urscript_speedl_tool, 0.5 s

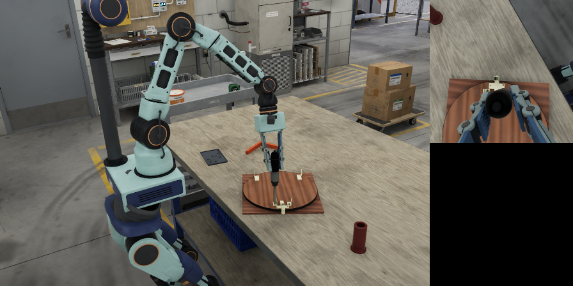R 172 685 1296, 7 95 -31, -97 0 -24, 30. Base. Camera 1635, -3 41 91, 100 6 0

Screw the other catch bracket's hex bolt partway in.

speedl(in_tool([-0.002, -0.003, 0.002, 0.00, 0.00, 0.00]), a=5)
rq_move(226)
set_base([0.000, 0.000, 0.000])
